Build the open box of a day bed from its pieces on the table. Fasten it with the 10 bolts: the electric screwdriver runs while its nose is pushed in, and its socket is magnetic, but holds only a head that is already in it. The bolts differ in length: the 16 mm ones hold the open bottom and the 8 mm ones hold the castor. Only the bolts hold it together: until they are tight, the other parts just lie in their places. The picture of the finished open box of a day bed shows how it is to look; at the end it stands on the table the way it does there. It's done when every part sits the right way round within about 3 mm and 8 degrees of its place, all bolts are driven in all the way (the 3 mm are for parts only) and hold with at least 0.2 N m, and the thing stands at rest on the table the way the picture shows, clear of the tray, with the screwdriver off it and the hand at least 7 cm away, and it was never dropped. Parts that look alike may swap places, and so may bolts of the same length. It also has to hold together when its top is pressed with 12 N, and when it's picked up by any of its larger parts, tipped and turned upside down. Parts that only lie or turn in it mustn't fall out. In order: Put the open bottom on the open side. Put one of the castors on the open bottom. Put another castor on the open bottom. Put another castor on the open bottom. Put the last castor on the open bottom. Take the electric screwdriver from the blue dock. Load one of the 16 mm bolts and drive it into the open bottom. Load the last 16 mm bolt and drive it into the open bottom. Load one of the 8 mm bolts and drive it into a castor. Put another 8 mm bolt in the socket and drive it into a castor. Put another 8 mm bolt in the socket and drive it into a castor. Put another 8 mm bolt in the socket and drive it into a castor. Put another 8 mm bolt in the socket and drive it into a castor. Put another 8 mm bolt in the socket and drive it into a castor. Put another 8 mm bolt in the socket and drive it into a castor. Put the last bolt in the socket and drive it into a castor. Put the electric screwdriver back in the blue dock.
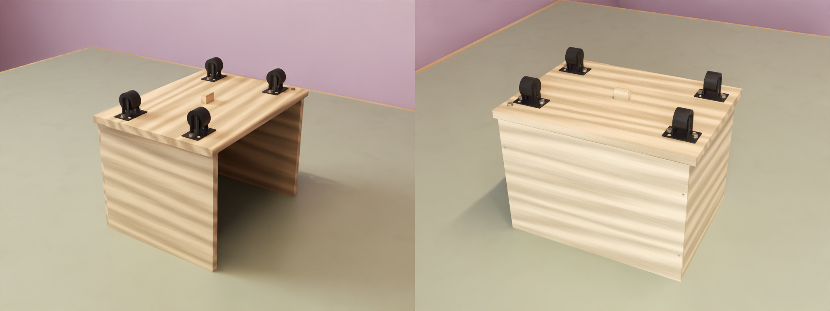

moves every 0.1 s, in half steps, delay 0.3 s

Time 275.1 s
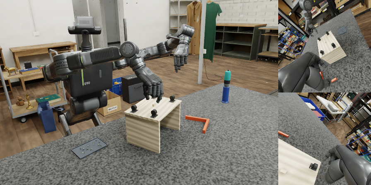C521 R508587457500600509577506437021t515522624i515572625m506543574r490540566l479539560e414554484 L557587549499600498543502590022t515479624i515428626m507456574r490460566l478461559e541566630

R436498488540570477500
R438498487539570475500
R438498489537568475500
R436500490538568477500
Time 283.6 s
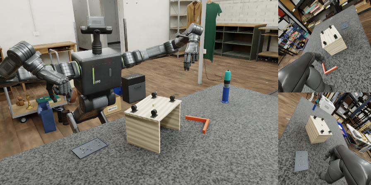C521 R417581448497600504599502510021t515522624i515572625m506543574r490540566l479539560e342565489 L575587561499600499537502593075t515497624i524409625m506406625r490460566l478461559e555566642

L611504545500426500500t501479499i500510500m500510499r500500497l501500497
L619506547500422500500t502471496i499515499m500515498
L622508548500420498500t500507500i500498500m500499500r500500501l500500501e496498511
L619508547500422498500l500500502
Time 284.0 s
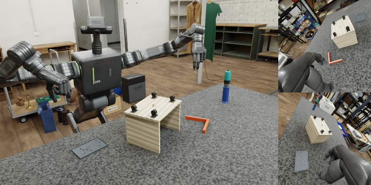C521 R417581448497600504599502510021t515522624i515572625m506543574r490540566l479539560e342565489 L586588568499600499507501600064t515492625i523414625m506412625r490460566l478461559e554568646

L617506545500422498500
L615506546500422498500l500500501
L614504542502422498500
L608504541502426498500e507476457
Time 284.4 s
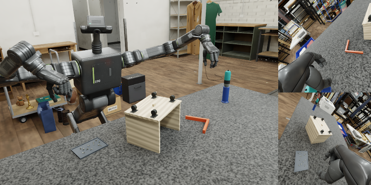C521 R417581448497600504599502510021t515522624i515572625m506543574r490540566l479539560e341564490 L606589578500600498456501590052t516485625i523418625m506418625r490460565l479461559e554568648

L597504538502434498500
L573508531502450498500
L547510518502466498500
L523516509
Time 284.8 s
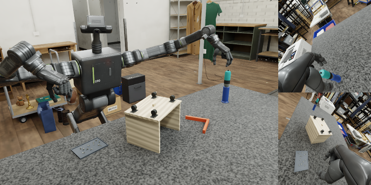C521 R417581448497600504599502510021t515522624i515572625m506543574r490540566l479539560e341565489 L625591585500600499418501558062t515492625i523415625m506415625r490460566l479461559e555565642

L509514502500494498500
L502508500
hold
hold
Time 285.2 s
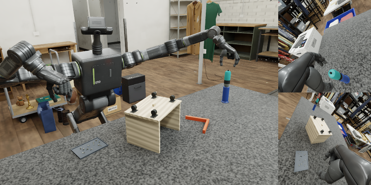C521 R417581448497600504599502510021t515522624i515572625m506543574r490540566l479539560e342566489 L634593589500600499406501535062t515492625i523415625m506415625r490460566l479461559e556563636

hold
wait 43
L498504500
L500520498501500496500
L500540498
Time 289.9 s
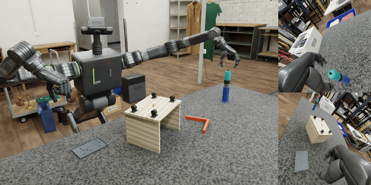C521 R417581448497600504599502510021t515522624i515572625m506543574r490540566l479539560e342566489 L635595588501600499406501535062t515492625i523415625m506415625r490460566l479461559e556564636

L500560498501500496500
L500570500
L500574500
L500566500
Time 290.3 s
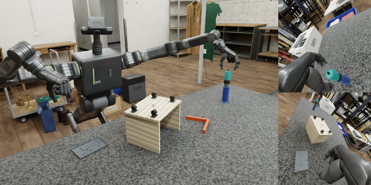C521 R417581448497600504599502510021t515522624i515572625m506543574r490540566l479539560e342566489 L635600588503600500406503535062t515492625i523415625m506415625r490460566l479461559e556566637

L500554500
L500540500
L498528502e499502504
L496518501
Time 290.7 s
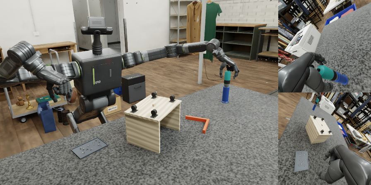C521 R417581448497600504599502510021t515522624i515572625m506543574r490540566l479539560e342566489 L636614588504600500406503535062t515492625i523415625m506415625r490460566l479461559e556571641

L497508503
hold
hold
hold
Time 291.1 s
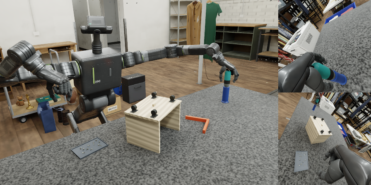C521 R417581448497600504599502510021t515522624i515572625m506543574r490540566l479539560e341565489 L636620588504600500406504535062t515492625i523415625m506415625r490460566l479461559e556572642

hold
L498496500
hold
hold
hold
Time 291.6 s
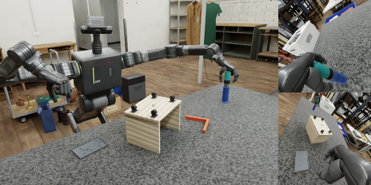C521 R417581448497600504599502510021t515522624i515572625m506543574r490540566l479539560e341565489 L636620588504600500406503535062t515492625i523415625m506415625r490460566l479461559e556573642

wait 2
L498498500
L496500501
L494504501
L494504501
L496504501
L498504500
L498506502
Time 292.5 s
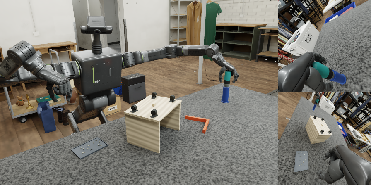C521 R417581448497600504599502510021t515522624i515572625m506543574r490540566l479539560e341565489 L635621588504600500406503535062t515492625i523415625m506415625r490460566l479461559e556573642

L498506502
L498506500
L500506500
L498498500
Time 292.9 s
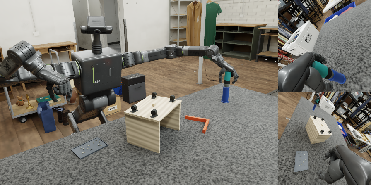C521 R417581448497600504599502510021t515522624i515572625m506543574r490540566l479539560e341565489 L635622588504600500406503534062t515492625i523415625m506415625r490460566l479461559e556573642

L498496502
hold
hold
hold
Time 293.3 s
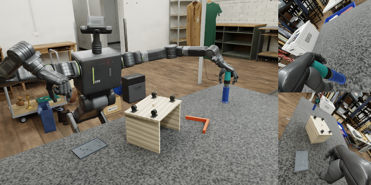C521 R417581448497600504599502510021t515522624i515572625m506543574r490540566l479539560e341565489 L635622588504600500406504535062t515492625i523415625m506415625r490460566l479461559e556574642

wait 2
L500498500t500495500i500504500m500504500
Li500505500m500505500
Lt500495500i500505500m500505500
Lt500496500i500505500m500505500
